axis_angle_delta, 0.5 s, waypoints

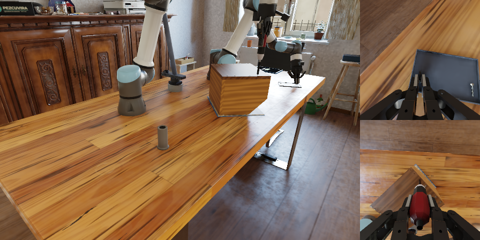R 569 -49 366, 1 0 -100, 5 -100 0, 30. L 584 678 30, 32 -43 -84, -80 -59 -1, 6. Camera 989 -1130 489, -58 69 -43, 76 64 1

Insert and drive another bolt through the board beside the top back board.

right position: 0.0 0.0 -0.5; rotation: -0.24 0.89 -0.38 0.1; gripper: 2.0
left gripper: 0.0
